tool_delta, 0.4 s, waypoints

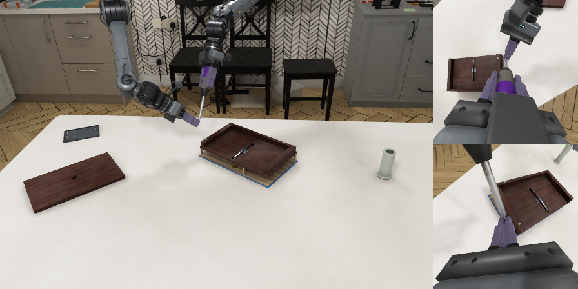R -114 695 1241, 75 65 10, 41 -35 -84, 2. L -66 578 1325, -23 81 -54, -60 32 74, 35. Base. Camera 812, -3 54 84, 100 5 0

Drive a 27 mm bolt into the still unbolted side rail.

R500500499500500500498 L500500501500499496490
